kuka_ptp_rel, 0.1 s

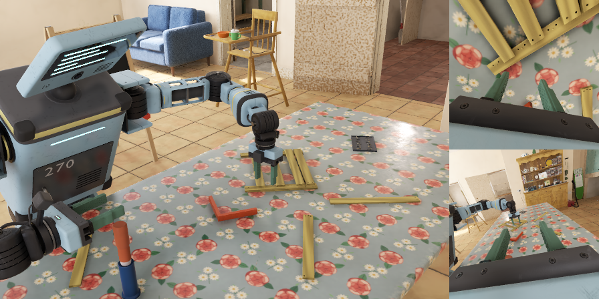R joints 103 47 -61 80 -22 62 -75, 591 -151 329, 0 100 0, 100 0 0, 58. L joints 116 81 -93 101 -92 82 112, 453 501 70, 1 0 -100, 100 4 1, 58. Torso joints 358. Base. Camera 1319 -510 810, -66 62 -43, 70 71 -4

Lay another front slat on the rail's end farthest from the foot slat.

R: PTP_REL {A1 -0.07, A2 -0.01, A3 -0.01, A4 -0.03, A5 0.01, A6 0.02, A7 -0.06}
L: PTP_REL {A1 0.86, A2 -0.53, A3 -1.26, A4 3.62, A5 -0.29, A6 -0.21, A7 -1.33}
